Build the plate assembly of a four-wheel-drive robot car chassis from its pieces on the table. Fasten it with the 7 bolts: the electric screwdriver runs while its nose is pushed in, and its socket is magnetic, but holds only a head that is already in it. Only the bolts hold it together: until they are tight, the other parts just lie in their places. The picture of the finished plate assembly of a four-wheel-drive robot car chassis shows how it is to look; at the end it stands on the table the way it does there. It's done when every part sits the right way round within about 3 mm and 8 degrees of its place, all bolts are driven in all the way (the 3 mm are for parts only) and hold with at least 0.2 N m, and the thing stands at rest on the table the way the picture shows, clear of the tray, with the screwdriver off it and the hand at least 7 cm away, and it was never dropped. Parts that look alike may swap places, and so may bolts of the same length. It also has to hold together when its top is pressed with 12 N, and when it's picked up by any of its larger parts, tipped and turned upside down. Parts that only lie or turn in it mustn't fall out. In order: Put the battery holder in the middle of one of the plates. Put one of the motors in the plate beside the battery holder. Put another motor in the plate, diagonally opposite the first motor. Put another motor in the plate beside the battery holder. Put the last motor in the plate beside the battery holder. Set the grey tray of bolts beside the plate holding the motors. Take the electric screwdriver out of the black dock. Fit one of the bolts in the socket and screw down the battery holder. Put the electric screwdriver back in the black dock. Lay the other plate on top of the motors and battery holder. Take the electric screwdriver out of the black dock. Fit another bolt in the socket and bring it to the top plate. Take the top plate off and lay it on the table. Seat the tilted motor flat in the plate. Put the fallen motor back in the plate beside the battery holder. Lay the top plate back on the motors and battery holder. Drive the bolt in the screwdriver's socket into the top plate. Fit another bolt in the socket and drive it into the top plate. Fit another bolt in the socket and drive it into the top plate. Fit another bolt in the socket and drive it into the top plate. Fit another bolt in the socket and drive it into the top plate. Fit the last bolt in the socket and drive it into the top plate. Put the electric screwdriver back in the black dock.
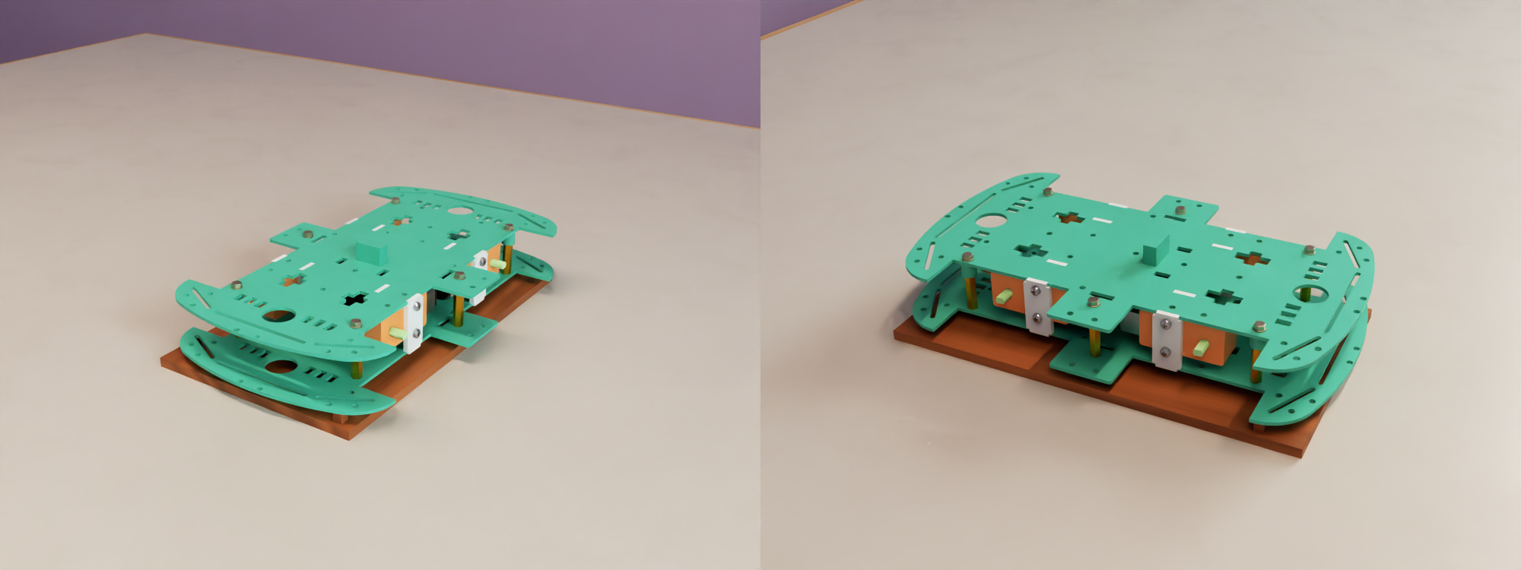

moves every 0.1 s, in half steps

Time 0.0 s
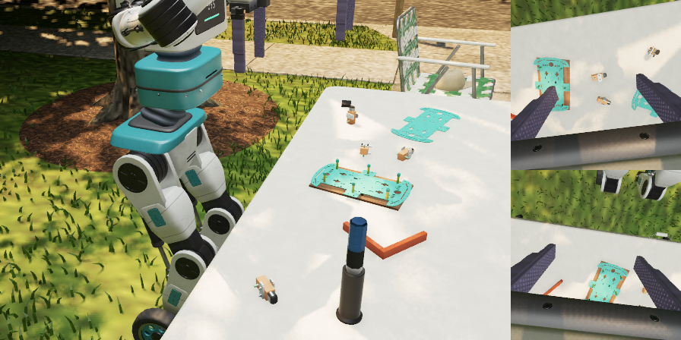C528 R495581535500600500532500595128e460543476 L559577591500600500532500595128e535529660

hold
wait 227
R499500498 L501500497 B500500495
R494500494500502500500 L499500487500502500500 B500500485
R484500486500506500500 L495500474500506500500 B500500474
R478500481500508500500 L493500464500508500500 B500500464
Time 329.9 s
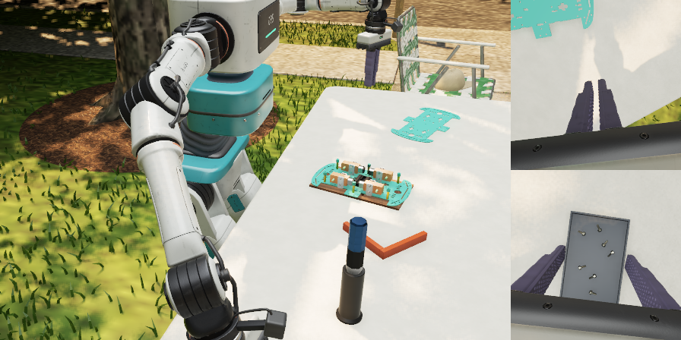C528 R501664354531594486459500409095e460566427 L593631643500600500429500430009e535570690

R501502502502498499490
R501500502502500499490
R501500502502500499490
hold
hold
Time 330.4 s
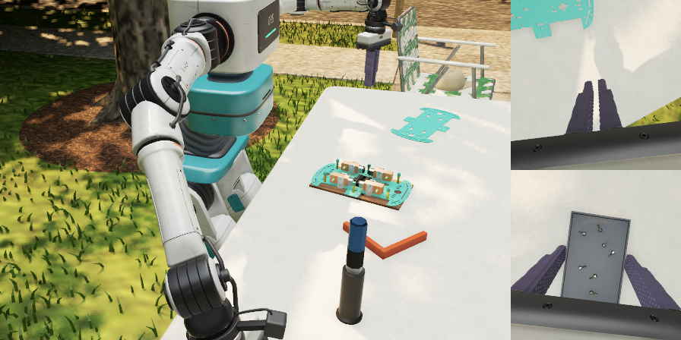C528 R501664354531594487460500408096e460567427 L593631643500600500429500430009e535570690

hold
hold
hold
hold
hold
hold
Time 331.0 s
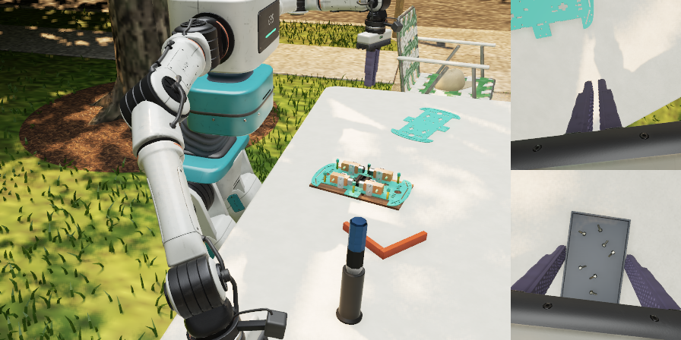C528 R501664354531594487460500408096e460567427 L593631643500600500429500430009e535570690

hold
hold
hold
hold
hold
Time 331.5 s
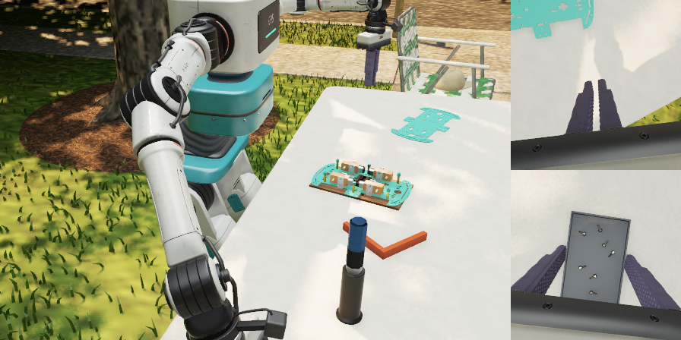C528 R501664354531594487460500408096e460567427 L593631643500600500429500430009e535570690

hold
hold
hold
hold
hold
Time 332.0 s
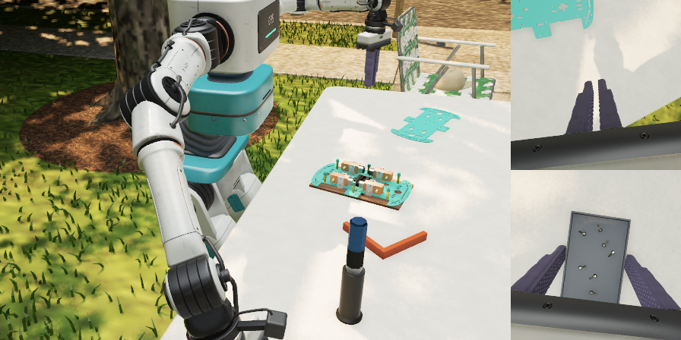C528 R501664354531594487460500408096e460567427 L593631643500600500429500430009e535570690

hold
hold
hold
hold
hold
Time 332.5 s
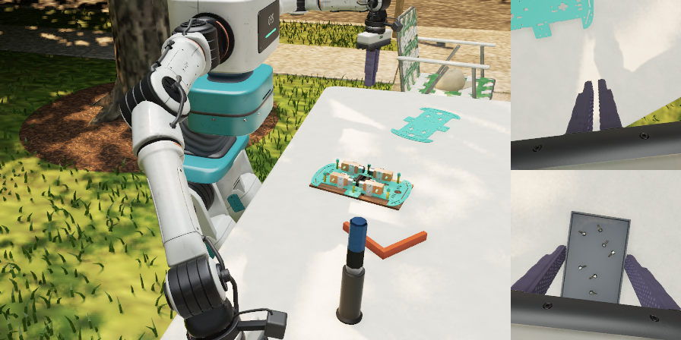C528 R501664354531594487460500408096e460567427 L593631643500600500429500430009e535570690

hold
hold
hold
hold
hold
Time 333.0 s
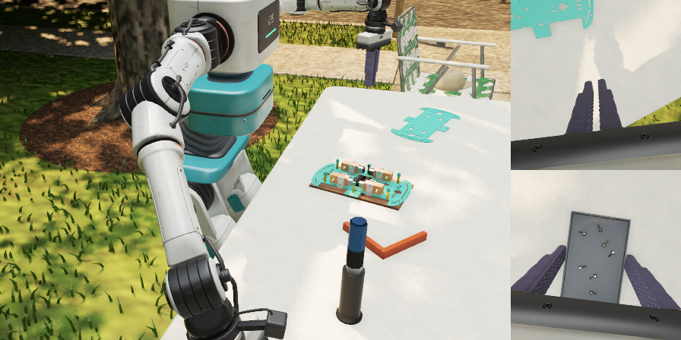C528 R501664354531594487460500408096e460567427 L593631643500600500429500430009e535570690

hold
hold
hold
hold
hold
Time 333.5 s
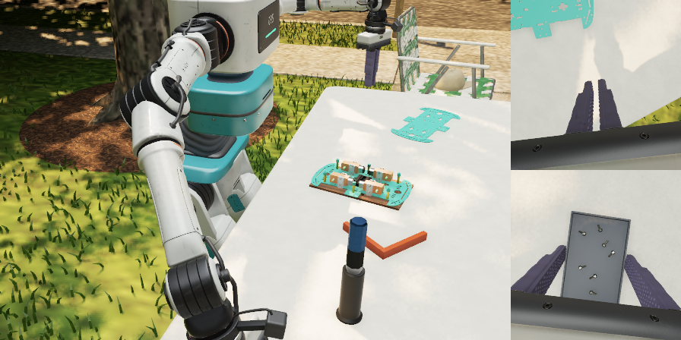C528 R501664354531594487460500408096e460567427 L593631643500600500429500430009e535570690

hold
hold
hold
hold
hold
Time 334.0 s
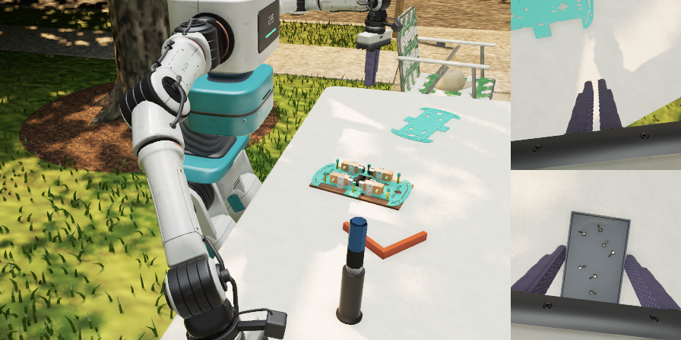C528 R501664354531594487460500408096e460567427 L593631643500600500429500430009e535570690

hold
hold
hold
hold
hold
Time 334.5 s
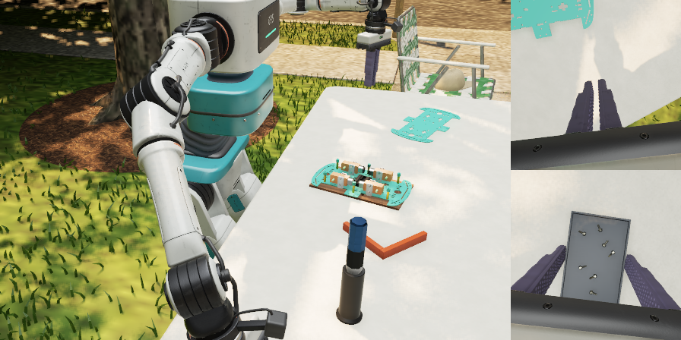C528 R501664354531594487460500408096e460567427 L593631643500600500429500430009e535570690

hold
hold
hold
hold
hold
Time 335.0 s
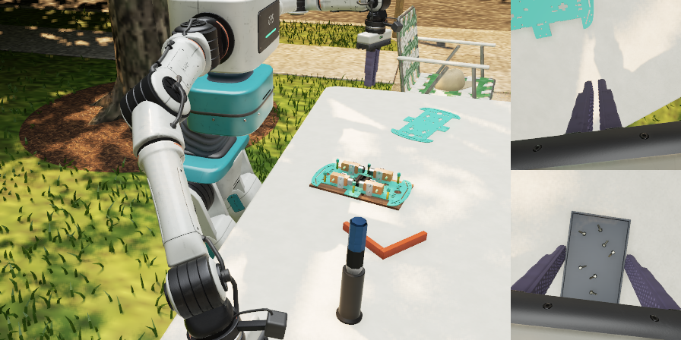C528 R501664354531594487460500408096e460567427 L593631643500600500429500430009e535570690

hold
R501502502499500498500
hold
R501498502
R501494502
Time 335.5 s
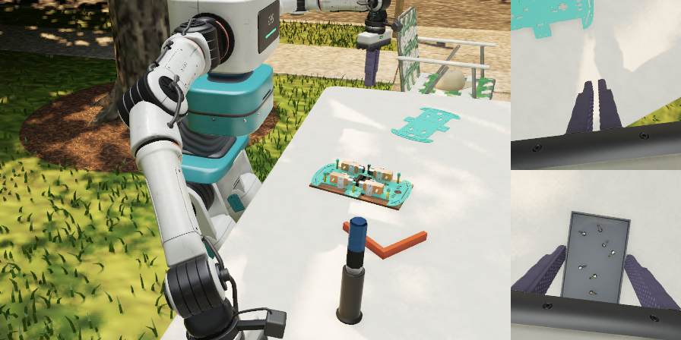C528 R501664354531594487460500408096e459566427 L593631643500600500429500430009e535570690

R501484502500500500500
R498470501500498500500
R496456505500492500500
R493446514500484500500
R489444524499478498500
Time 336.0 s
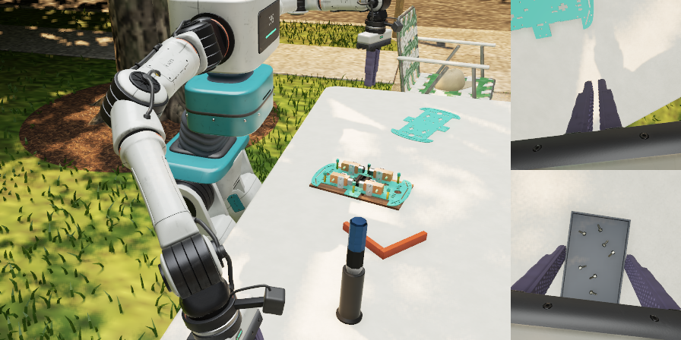C528 R500655357531595490468500405096e452566428 L593631643500600500429500430009e535570690

R486446533499472498500e443506515
R487448542501466497500 Le500500500
R491448549501462497500e453504516
R489448553500462500500 Le500508500
R497444559499462498500e462498515
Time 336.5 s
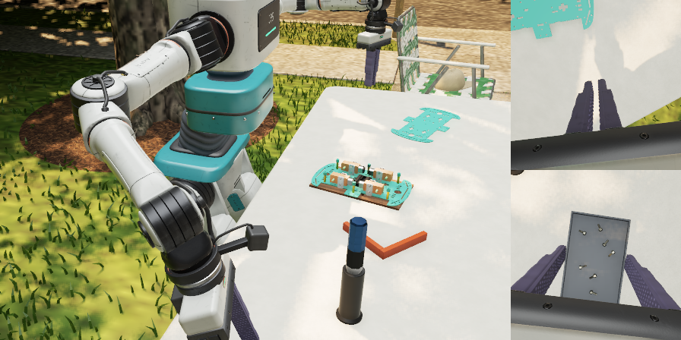C528 R496643367533594499498500400096e437568433 L593631643500600500429500429009e535570690

R498446563499462498500 Le500504500
R503446567502462499500e471500514
R503452572502462499500
R508454576502464499500
R508460578502466499500
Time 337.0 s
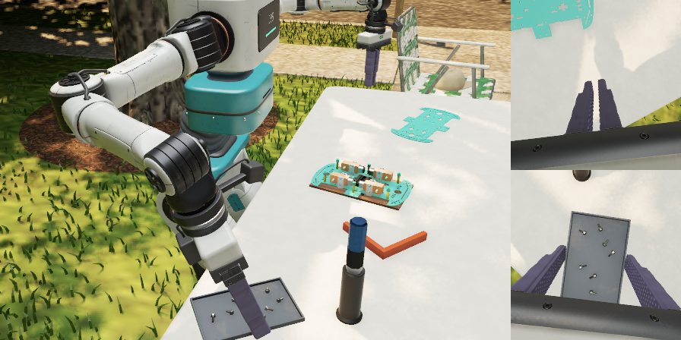C528 R496630388531595511536499407096e428569438 L593631643500600500429500430009e535570690

R512462578502468499500
R516464577502470499500
R518466576502472499500e490506506
R519470578502474499500
R521472577502476499500
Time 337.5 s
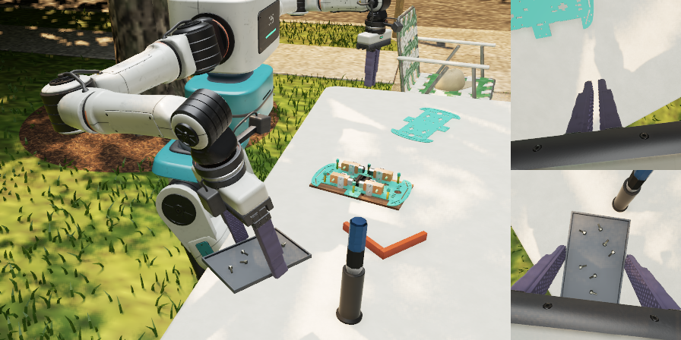C528 R500623406527595518557499418096e424570441 L593631643500600500429500430009e535571690

R523474576503476501500
R524476578503478501500e502502499
R526478578502480499500
R528478577502482499500
R528480577502484499500
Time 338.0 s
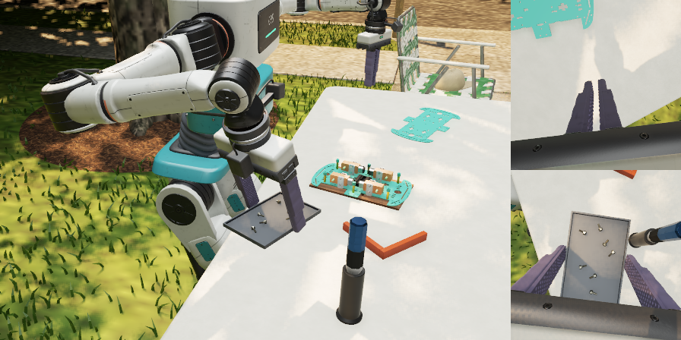C528 R508617429522594524573500432096e424570440 L593631643500600500429500430009e535571690

R527484575502484499500e513502491
R529486574502486499500
R530486573502486499500
R530486573500486500500
R530488573500488500500
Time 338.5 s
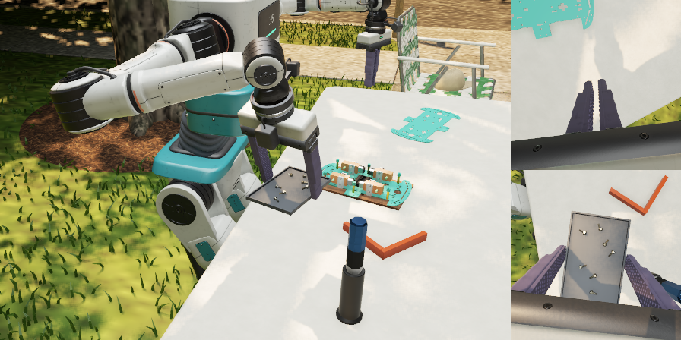C528 R515615448519594526581500442096e429568437 L593631643500600500429500430009e535571690

R529490571502490499500
R533492569502490499500
R535494570502490499500
R535494573502490499500
R535496573500490500500
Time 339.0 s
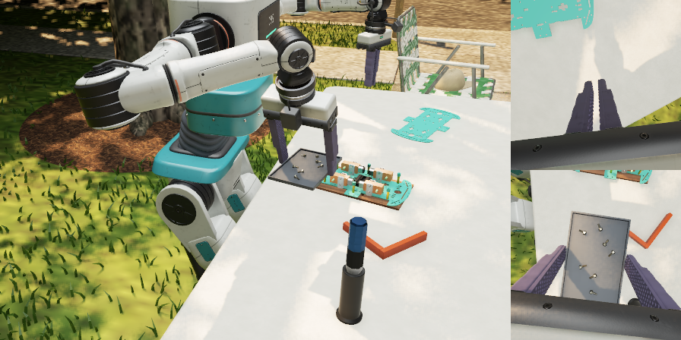C528 R525615470516594529587500451096e441564431 L593631643500600500429500430009e535571690

R537496572500492500500
R538498571502492499500
R540500569502492499500
R540500569502494499500e582480490
R542500568502494499500
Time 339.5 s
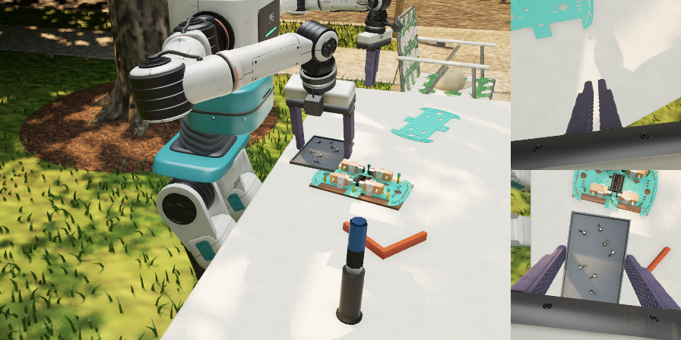C528 R536616490514594530590500457096e463560427 L593631643500600500429500430009e535570690

R542504568500494500500e589478502
R542508568500496500500
R542502568501496497500
R539502568501494497500
R538504566e584486527
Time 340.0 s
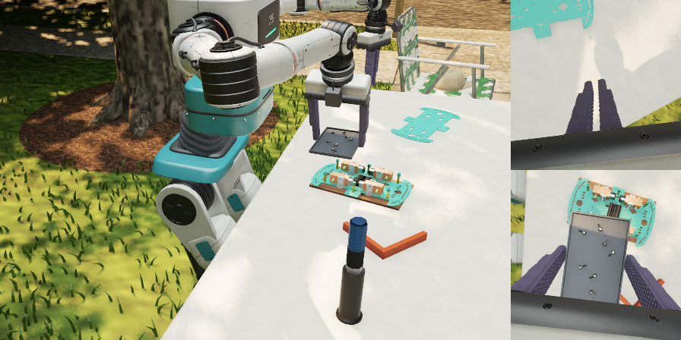C528 R546619507513594530592500461096e489556430 L593631643500600500429500430009e535571690

R539506565500496500500
R539506565
R538510563502498499500
R541512564501498497500
R544512565501496497500e570498550
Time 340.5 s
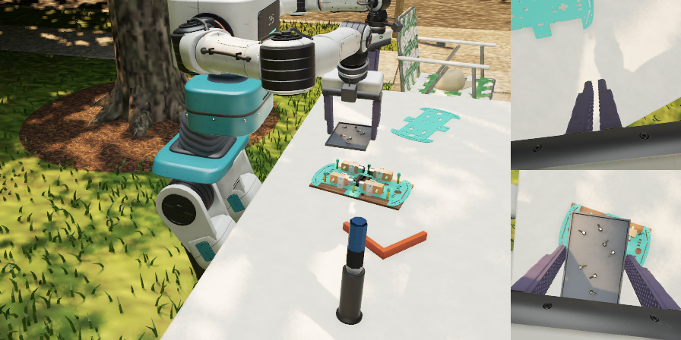C528 R558624528512595530593500464096e512555441 L593631643500600500429500430009e535571690

R543510567
R542510566502498499500
R542512566
R545514566
R546518563501498497500e549508561
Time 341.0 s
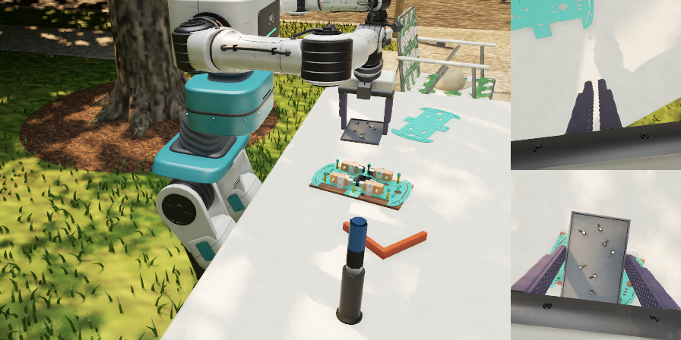C528 R570629547511595531594500466096e529557457 L593631643500600500429500430009e535571690

R542522561 Le500496500
R541522559e537514562
R539524561
R539522561
R535528558
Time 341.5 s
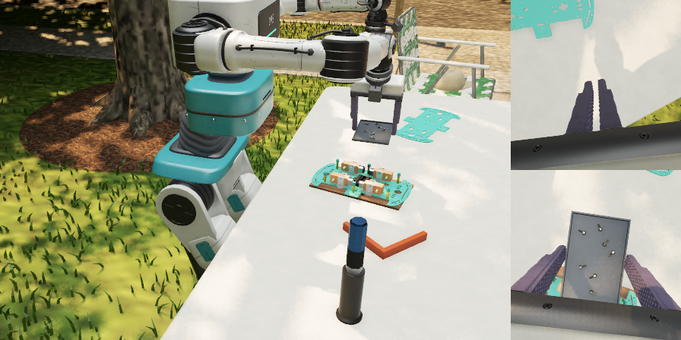C528 R581638564511594531594500467096e540562475 L593631643500600500429500430009e535571690

R536532556502498499500
R536534556
R534538552
R531540549
R528542544
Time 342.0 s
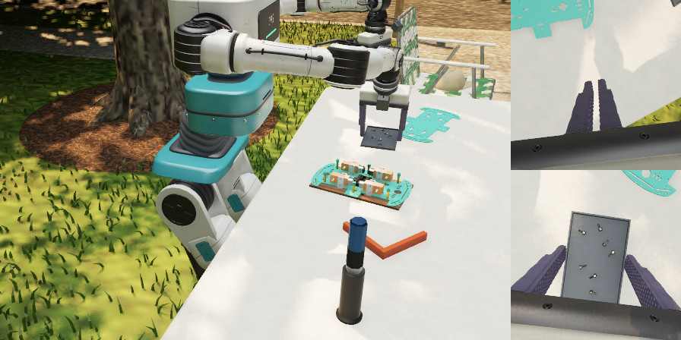C528 R590649579510594531595500468096e544571493 L593631643500600500429500430009e535571690

R525542539
R518540529
R514538517499500498500
R508532509
R503524505
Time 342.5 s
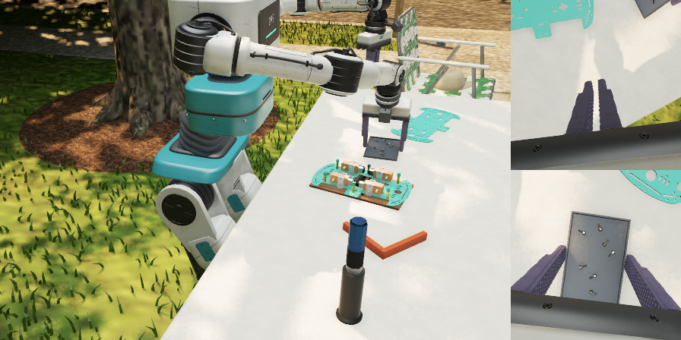C528 R594660586511594531595500468096e544579506 L593631643500600500429500430009e535571690

R501516502
R500510500
R499504498
hold
R499496498
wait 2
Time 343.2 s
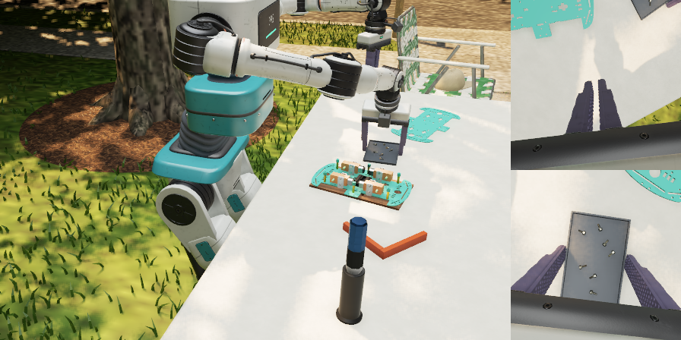C528 R594664586511594532595500467096e543581507 L593631643500600500429500430009e535571690

hold
hold
hold
hold
hold
hold
hold
hold
hold
hold
hold
hold
hold
R500496500
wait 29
R499498498
hold
hold
R500504500500500500514
R500504500500500500510
hold
